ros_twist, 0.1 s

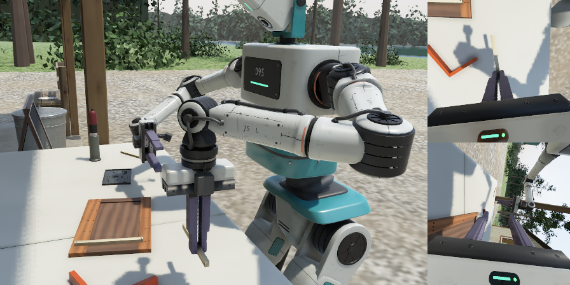R 397 -123 912, 0 99 -11, 0 11 99, 56. L 422 293 861, 0 0 -100, -100 4 0, 7. Base. Camera 656 947 1257, -36 -90 -26, -93 37 2

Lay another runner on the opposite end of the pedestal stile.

right_twist: {linear: {x: 0.011, y: 0.034, z: -0.004}, angular: {x: 0.30, y: -0.01, z: -0.02}}
right_gripper: {position: 0.056}
left_twist: {linear: {x: 0.001, y: -0.195, z: 0.035}, angular: {x: 0.01, y: 0.00, z: -1.05}}
left_gripper: {position: 0.000}
cmd_vel: {linear: {x: 0.000, y: 0.000}, angular: {z: 0.00}}
